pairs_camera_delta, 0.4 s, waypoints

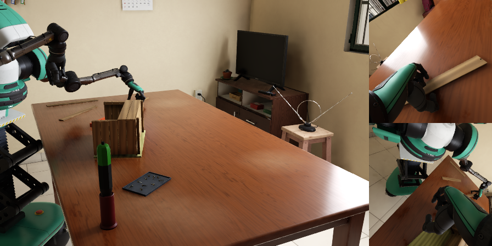R -517 -146 1503, 10 99 13, -53 -6 84, 20, tips 16 22 106, 17 72 107, 6 43 74, -10 41 66, -21 39 60. L -295 -115 2297, -6 99 12, -95 -10 30, 26, tips 16 -18 106, 16 -75 107, 6 -44 74, -10 -40 66, -21 -39 59. Base. Camera 582, 0 -95 -30

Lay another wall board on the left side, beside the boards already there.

R: rotation rx=+0.0 ry=+0.0 rz=+0.0 grip=-1 thumb thumb_x=+0 thumb_y=+0 thumb_z=+0 middle middle_x=+0 middle_y=+0 middle_z=-1 ring ring_x=+0 ring_y=+0 ring_z=+0 little little_x=+0 little_y=+0 little_z=-1 | L: position x=-1 y=+5 z=+1 rotation rx=+0.1 ry=+0.0 rz=+0.0 grip=-4 thumb thumb_x=+0 thumb_y=-2 thumb_z=+0 index index_x=+0 index_y=+2 index_z=+0 middle middle_x=+0 middle_y=+0 middle_z=-1 ring ring_x=+0 ring_y=+0 ring_z=-1 little little_x=+0 little_y=+0 little_z=+0 | base forward=+0 left=+0 turn_left=+0.0
